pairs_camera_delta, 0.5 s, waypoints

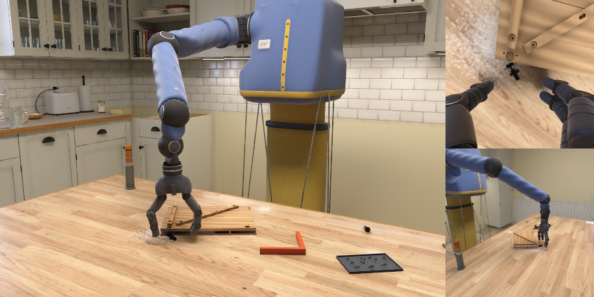R -145 250 1254, 4 98 17, 99 -6 13, 94, tips 0 -63 177, 15 54 178, -15 53 178. Base. Camera 523, 0 -98 -19

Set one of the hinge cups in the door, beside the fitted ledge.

position x=-2 y=+5 z=+2 rotation rx=+1.0 ry=-7.2 rz=+0.2 grip=-41 thumb thumb_x=+0 thumb_y=+20 thumb_z=-8 index index_x=+0 index_y=-23 index_z=-19 middle middle_x=+0 middle_y=-24 middle_z=-18 | base forward=+0 left=+0 turn_left=+0.0
